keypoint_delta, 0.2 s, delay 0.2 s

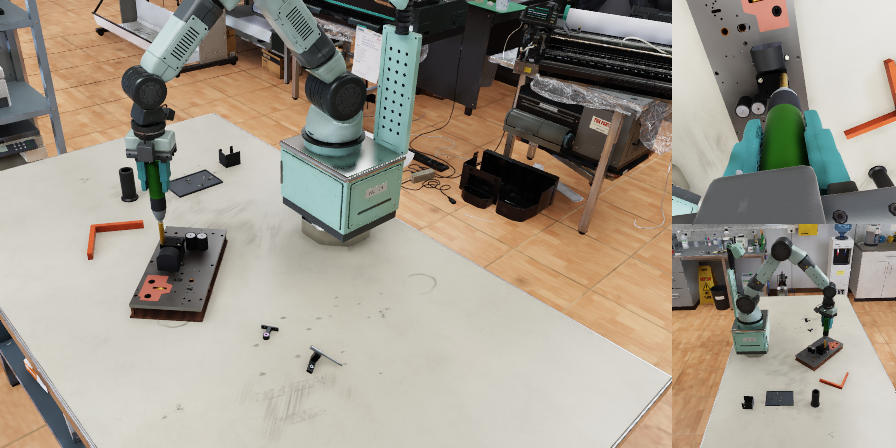R -363 689 1194, 0 100 0, -100 0 3, 34. Camera 933, 3 54 84, 100 -5 0

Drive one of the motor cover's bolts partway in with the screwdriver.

R500497500466499500535499498
